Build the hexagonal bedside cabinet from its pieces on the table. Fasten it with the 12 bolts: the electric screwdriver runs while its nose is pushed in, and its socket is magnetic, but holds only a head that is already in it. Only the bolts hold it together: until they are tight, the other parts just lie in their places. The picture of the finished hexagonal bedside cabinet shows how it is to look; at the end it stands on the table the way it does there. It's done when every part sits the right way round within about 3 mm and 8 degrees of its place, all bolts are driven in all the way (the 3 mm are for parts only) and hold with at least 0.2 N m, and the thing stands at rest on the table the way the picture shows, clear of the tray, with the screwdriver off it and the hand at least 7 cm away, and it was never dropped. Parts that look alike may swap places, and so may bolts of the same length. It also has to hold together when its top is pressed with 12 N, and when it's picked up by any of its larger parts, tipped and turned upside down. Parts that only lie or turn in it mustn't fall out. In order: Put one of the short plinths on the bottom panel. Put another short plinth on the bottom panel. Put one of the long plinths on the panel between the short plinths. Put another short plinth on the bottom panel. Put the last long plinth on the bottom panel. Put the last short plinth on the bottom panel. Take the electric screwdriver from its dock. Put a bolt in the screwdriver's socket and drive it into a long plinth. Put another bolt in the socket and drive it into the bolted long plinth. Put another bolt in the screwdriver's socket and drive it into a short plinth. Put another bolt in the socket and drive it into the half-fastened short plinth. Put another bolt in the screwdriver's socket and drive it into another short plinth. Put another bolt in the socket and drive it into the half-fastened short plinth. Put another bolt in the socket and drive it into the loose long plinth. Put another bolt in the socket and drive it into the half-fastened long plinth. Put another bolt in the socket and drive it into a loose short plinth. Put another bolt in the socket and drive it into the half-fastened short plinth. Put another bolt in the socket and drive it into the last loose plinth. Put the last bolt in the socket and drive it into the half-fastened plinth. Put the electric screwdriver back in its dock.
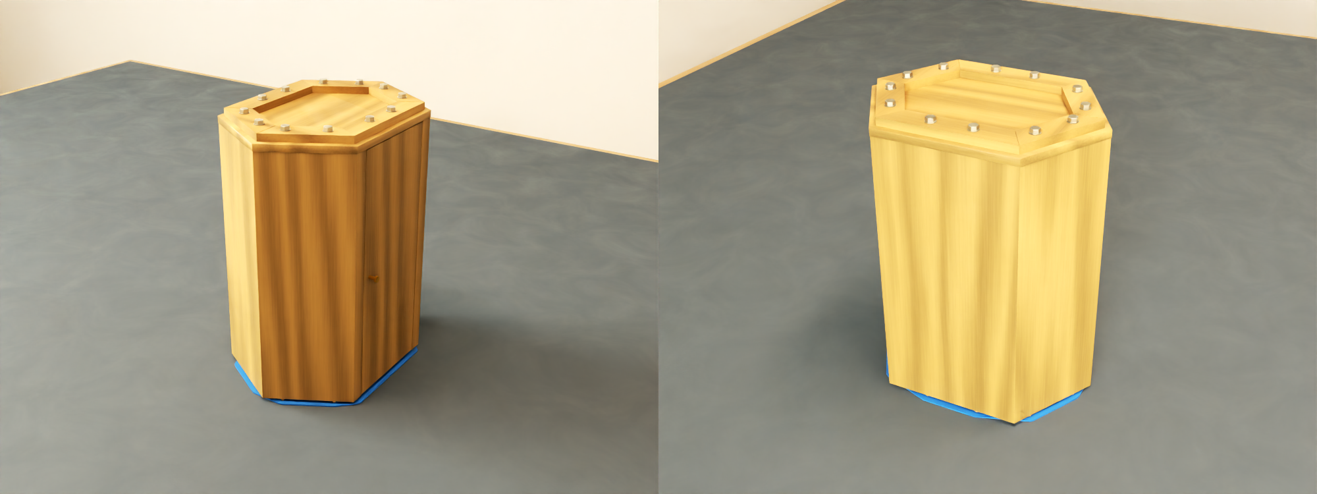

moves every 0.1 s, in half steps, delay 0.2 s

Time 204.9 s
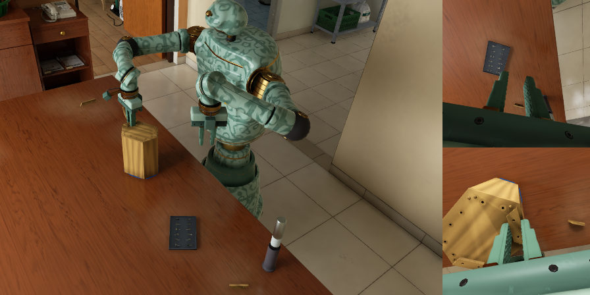C538 R433733575501600500439501580016e418686646 L507700509500600500599500513024e574671502

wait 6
R502504501500500500514
R502502501500500500508
R502500501
hold
hold
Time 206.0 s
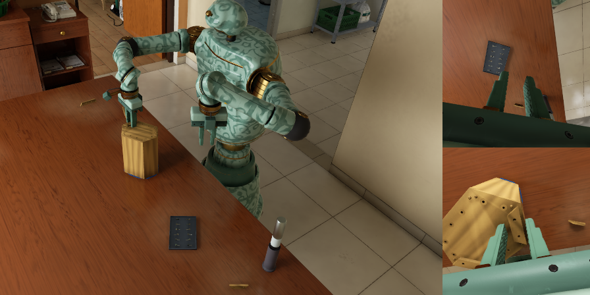C538 R433733576501600500439501580024e418686646 L507700509500600500599500513024e574671502

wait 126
R502498501
R502492501
R500482500
R500464500
R497450503500498500494
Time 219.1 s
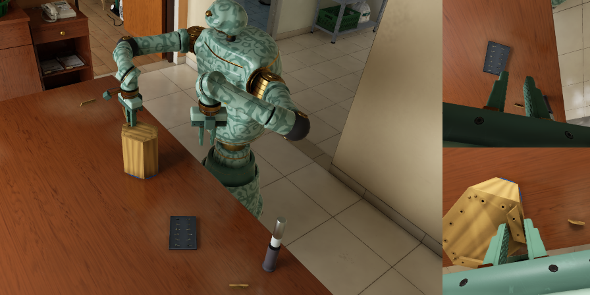C538 R433732576501600500439501580024e418685646 L506700509500600500599500513024e574671502

R489452522500490500500
R477464549500480500500
R466482574500472500500e478492573
R462496588500468500500
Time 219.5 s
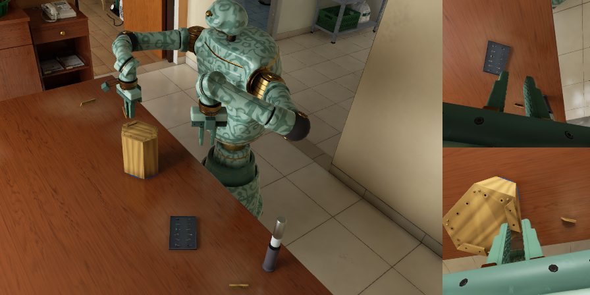C538 R431723578501600500436501576018e418680648 L507700508500600500599500513024e574671502

R463506594503466500500
R463512594503464500500
R464522590500464500500
R465534585500464500500
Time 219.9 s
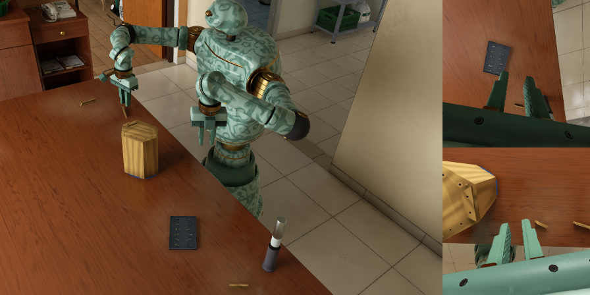C538 R423722597500600500419500559018e413678665 L506700509500600500599500513024e574671502

R465542578501464498500
R466550574503464500500
R468556575502466501500
R470560576500466500500
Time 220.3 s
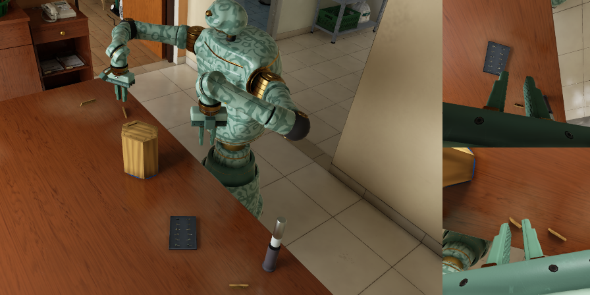C538 R416730614501600500407501536018e413680684 L507700509500600500599500513024e574671502

R466560574500464500500
R463562571500464500500
R463560571500466500500
R465560573500466500500
